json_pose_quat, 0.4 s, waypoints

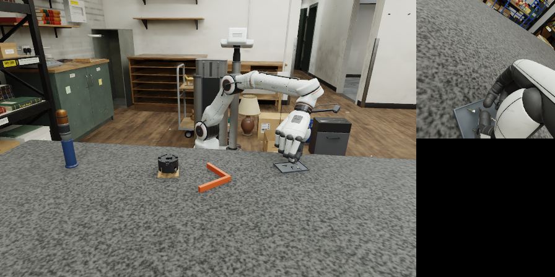R 600 404 28, 4 -1 -100, 86 -51 4, 0, tips 24 52 155, 26 82 157, 9 62 105, -14 57 94, -30 56 85. Base. Camera 1559 175 487, -93 -10 -36, -11 99 1
{"arm": {"position": [0.600, 0.404, 0.028], "rotation": [0.016, 0.868, 0.495, 0.013], "gripper": 0.000, "thumb": [0.024, 0.052, 0.155], "index": [0.026, 0.082, 0.157], "middle": [0.009, 0.062, 0.105], "ring": [-0.014, 0.057, 0.094], "little": [-0.030, 0.056, 0.085]}, "base": [0.000, 0.000, 0.000]}

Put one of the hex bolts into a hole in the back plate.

{"arm": {"position": [0.600, 0.406, 0.027], "rotation": [0.016, 0.867, 0.498, 0.011], "index": [0.025, 0.082, 0.156], "middle": [0.009, 0.062, 0.106], "little": [-0.030, 0.055, 0.084]}}
